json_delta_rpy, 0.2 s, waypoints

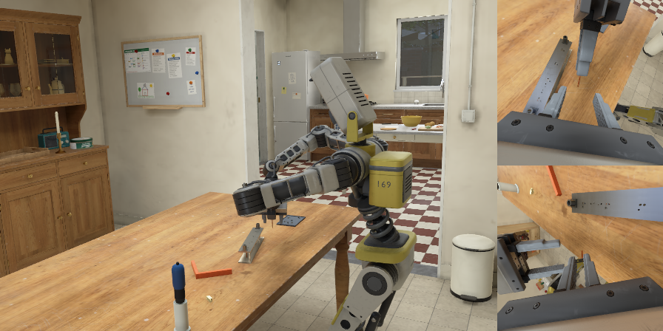R 394 0 917, -29 55 -78, 48 -63 -62, 14. L 364 53 919, 29 -61 -74, -91 -40 -3, 51. Base. Camera -454 1612 1481, 50 -85 -19, -87 -50 -4

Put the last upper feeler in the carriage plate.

{"right": {"position": {"x": 24.9, "y": -3.0, "z": -6.4}, "rotation": {"roll": -4.6, "pitch": -8.2, "yaw": 15.1}, "grip": 0.00}, "left": {"position": {"x": 1.3, "y": 45.0, "z": -3.2}, "rotation": {"roll": 5.2, "pitch": -0.9, "yaw": -4.3}, "grip": 0.50}, "base": {"forward": 0.0, "left": -0.1, "turn_left": 0.0}}
